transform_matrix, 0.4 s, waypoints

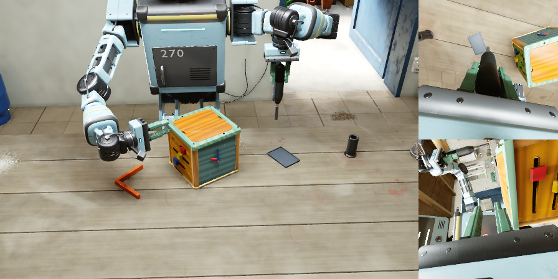R 513 -62 242, -52 85 1, -1 1 -100, 24. L 439 335 378, 1 0 -100, 0 -100 0, 35. Base. Camera 1756 80 1049, -82 1 -57, 2 100 -2
right matrix: 0.851 -0.008 -0.525 0.513 0.525 0.008 0.851 -0.062 -0.002 -1.000 0.010 0.242; gripper: 0.024
left matrix: 1.000 0.004 0.006 0.439 0.004 -1.000 -0.001 0.335 0.006 0.001 -1.000 0.378; gripper: 0.035
base: 0.000 0.000 0.000

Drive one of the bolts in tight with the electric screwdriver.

right matrix: 0.851 -0.007 -0.525 0.512 0.525 0.008 0.851 -0.062 -0.002 -1.000 0.010 0.242
left matrix: 1.000 0.003 0.006 0.455 0.003 -1.000 -0.003 0.243 0.006 0.003 -1.000 0.391; gripper: 0.024
